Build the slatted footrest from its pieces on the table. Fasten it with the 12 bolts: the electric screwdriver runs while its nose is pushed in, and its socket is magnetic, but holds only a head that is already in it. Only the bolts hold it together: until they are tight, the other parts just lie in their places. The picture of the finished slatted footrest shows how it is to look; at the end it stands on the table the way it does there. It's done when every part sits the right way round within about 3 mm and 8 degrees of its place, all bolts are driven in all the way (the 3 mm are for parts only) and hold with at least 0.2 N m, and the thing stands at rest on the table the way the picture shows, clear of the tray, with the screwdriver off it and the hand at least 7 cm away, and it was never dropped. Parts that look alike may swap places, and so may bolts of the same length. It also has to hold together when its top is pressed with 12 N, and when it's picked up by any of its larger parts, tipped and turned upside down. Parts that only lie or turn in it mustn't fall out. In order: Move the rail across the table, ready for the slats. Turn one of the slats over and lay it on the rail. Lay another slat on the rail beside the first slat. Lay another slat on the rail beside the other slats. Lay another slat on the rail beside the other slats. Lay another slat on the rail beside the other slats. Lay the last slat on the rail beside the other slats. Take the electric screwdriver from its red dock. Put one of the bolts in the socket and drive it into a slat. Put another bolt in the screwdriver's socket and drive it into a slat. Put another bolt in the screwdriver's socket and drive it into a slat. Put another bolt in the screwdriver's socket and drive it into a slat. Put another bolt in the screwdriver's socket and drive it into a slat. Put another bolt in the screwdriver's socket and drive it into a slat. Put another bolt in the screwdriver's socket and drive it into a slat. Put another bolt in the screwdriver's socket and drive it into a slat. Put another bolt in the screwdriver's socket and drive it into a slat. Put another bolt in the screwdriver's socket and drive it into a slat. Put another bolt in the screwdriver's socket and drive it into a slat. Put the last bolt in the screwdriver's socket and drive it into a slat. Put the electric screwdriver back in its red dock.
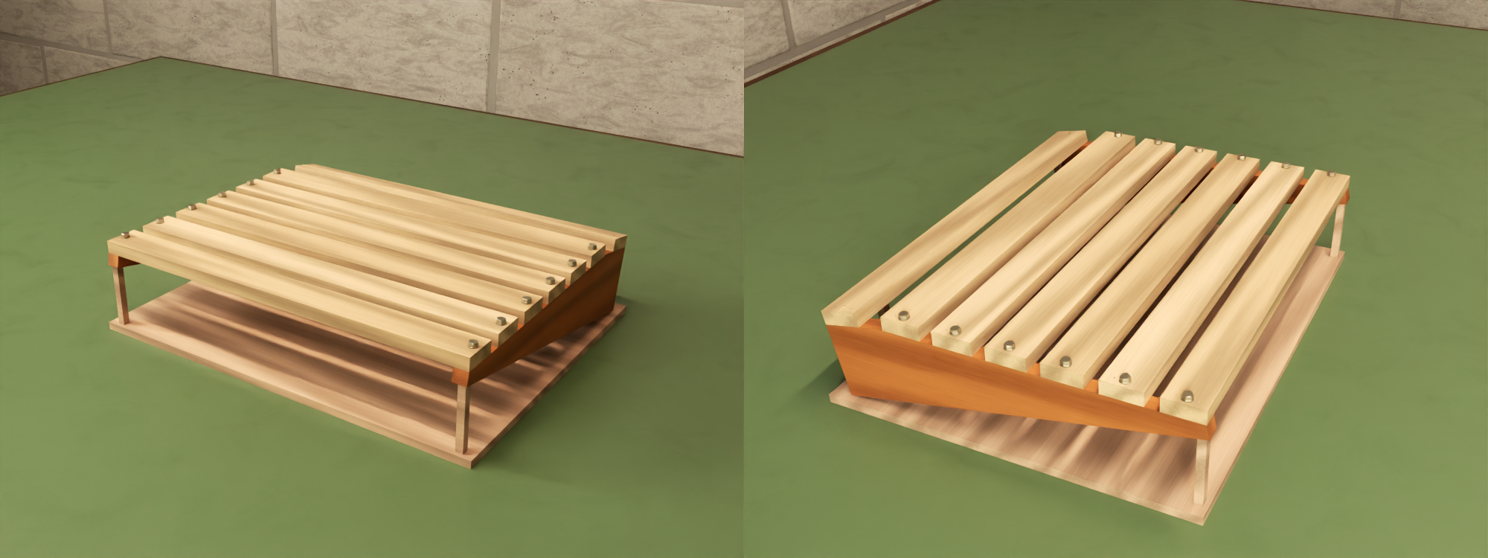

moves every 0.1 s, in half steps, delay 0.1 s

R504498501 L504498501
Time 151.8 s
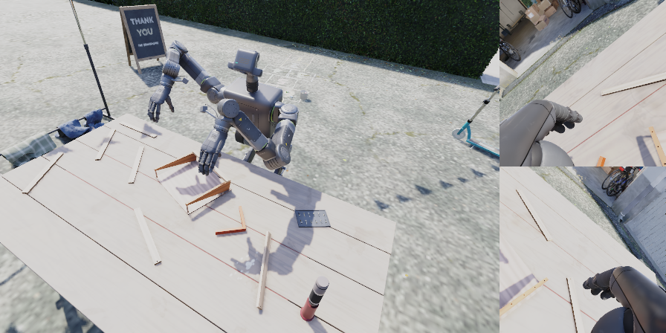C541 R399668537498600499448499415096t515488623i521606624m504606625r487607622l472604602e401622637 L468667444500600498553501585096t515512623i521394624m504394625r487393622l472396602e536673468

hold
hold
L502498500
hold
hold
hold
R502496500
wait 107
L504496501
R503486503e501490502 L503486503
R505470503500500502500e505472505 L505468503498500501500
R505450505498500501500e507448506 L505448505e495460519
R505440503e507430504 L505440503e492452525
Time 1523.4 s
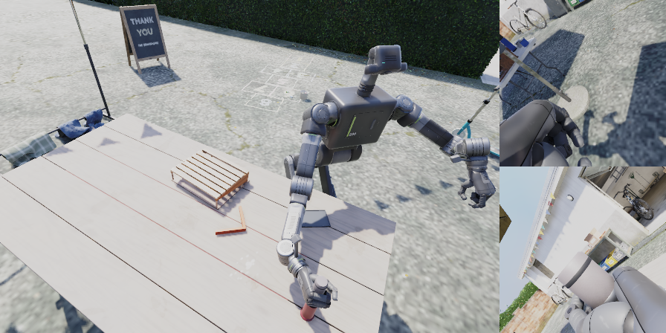C541 R574695329589492456455491411000t535563603i520536570m506534570r491530566l479529564e564696446 L723684419502600499477502597005t517467606i518438608m506456574r490460566l479461559e754673502

Rt499474519i501507536m500507524r499503506l500504499
R500496500t492448523i502536554m499535549r498519540l499507522
Rt487441516i504561546m499556550r495555554l496535541
Rt484453504i501560519m499562531r498567545l494562536
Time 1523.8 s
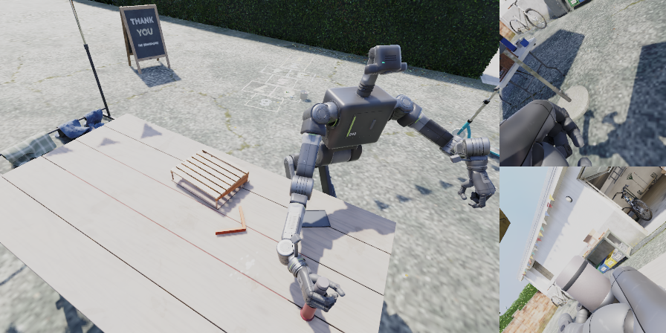C541 R573695329589492455454491412032t529518627i523568625m504563618r489547606l476537589e564695446 L723684419502600499477502597005t517467606i518438608m506456574r490460566l479461559e754673502

Rt488471497i498534500m500536508l496566514
R503498505500498502500t491485496i498515496m500517500r501523500l498538497
Rm500509499r500513497l500517494
R501496502l500506497
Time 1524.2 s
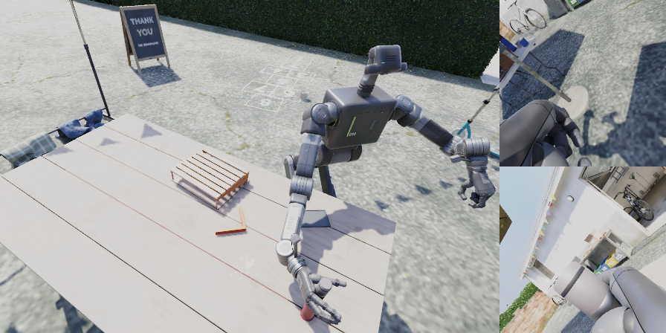C541 R573695329589492456455490411096t516490624i521603625m504601626r488599623l472599605e564695445 L723684419502600499477502597005t517467606i518438608m506456574r490460566l479461559e754673502

R497496503
R490496506t500499500r500502500
R481498512
R469500517
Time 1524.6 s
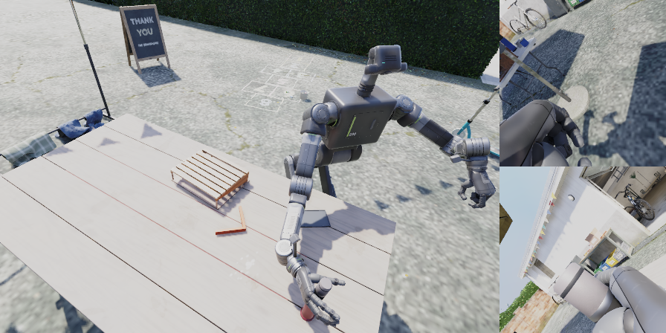C541 R573695330590492456455490411096t515488623i521606624m504606626r488607621l472604602e563695445 L723684419502600499477502597005t517467606i518438608m506456574r490460566l479461559e754673502

R459500523
R453500523
R451502525
R451504525
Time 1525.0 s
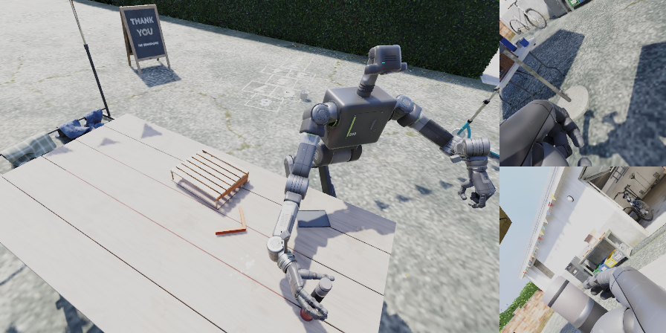C541 R563695334589492456455490411096t515487623i521606624m504606626r488607622l472604602e558697449 L723684419502600499477502597005t517467606i518438608m506456574r490460566l479461559e754673502

R452504527
R450502529
R450498529
R452494527
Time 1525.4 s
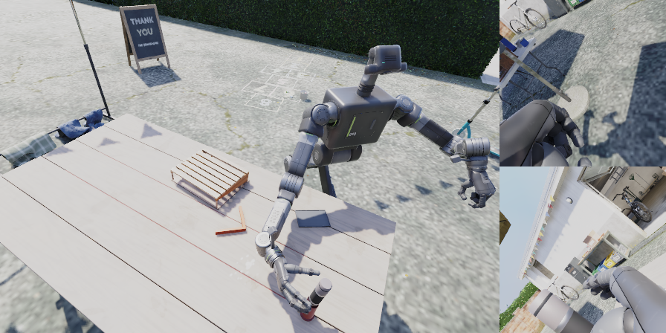C541 R554697339589492456455490411096t515487623i521606624m504606626r488607622l472604602e554697451 L723684419502600499477502597005t517467606i518438608m506456574r490460566l479461559e754673502

R459480523
R467466516
R479452509
R490442506
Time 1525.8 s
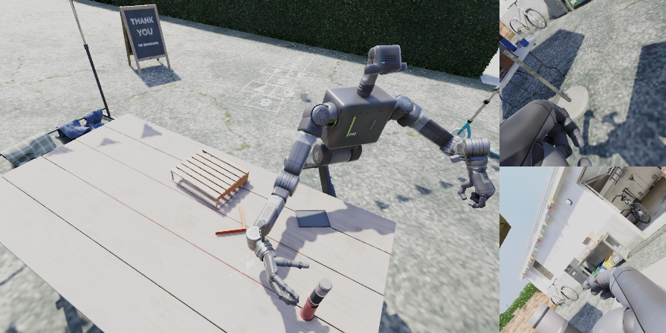C541 R546691342589492456455490411096t515487623i521606624m504606626r488607622l472604602e548697454 L723684419502600499477502597005t517467606i518438608m506456574r490460566l479461559e754673502

R497446503
R500456502
R501474502
hold
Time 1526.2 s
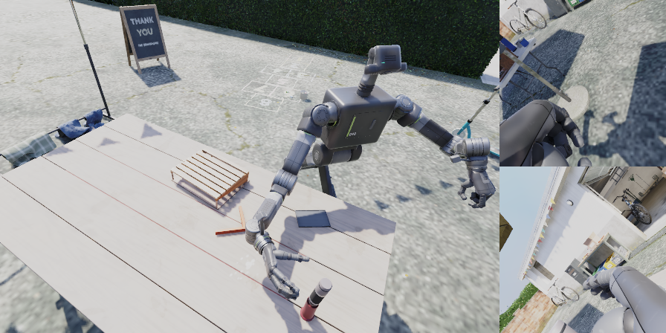C541 R545683342589492456455490411096t515487623i521606624m504606626r488607622l472604602e546697455 L723684419502600499477502597005t517467606i518438608m506456574r490460566l479461559e754673502

hold
hold
hold
hold
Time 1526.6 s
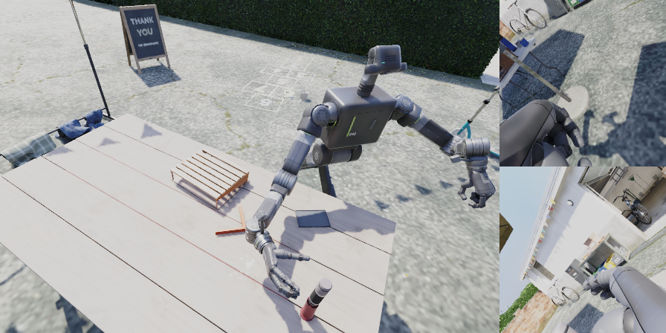C541 R545683342589492456455490411096t515487623i521606624m504606626r488607622l472604602e546697455 L723684419502600499477502597005t517467606i518438608m506456574r490460566l479461559e754673502

hold
hold
hold
hold
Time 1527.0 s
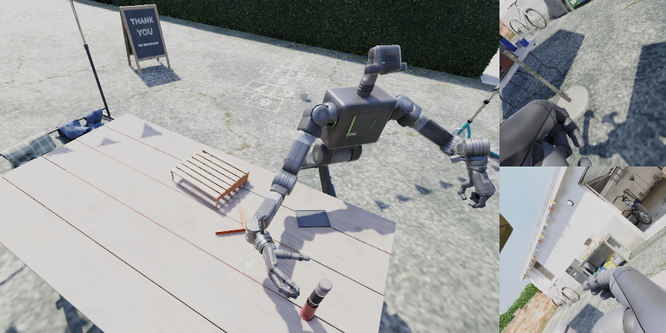C541 R545683342589492456455490411096t515487623i521606624m504606626r488607622l472604602e547697455 L723684419502600499477502597005t517467606i518438608m506456574r490460566l479461559e754673502

done
